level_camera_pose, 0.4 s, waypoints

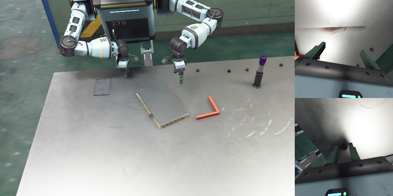R -233 1267 1491, 0 100 0, -16 -1 -99, 32. L 89 1165 1329, -1 100 0, -19 0 98, 110. Base. Camera 1287, -5 71 70, 100 8 0
R442817623500600500484499401032 L522791582499600500481500598110 B500500500

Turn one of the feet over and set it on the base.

hold
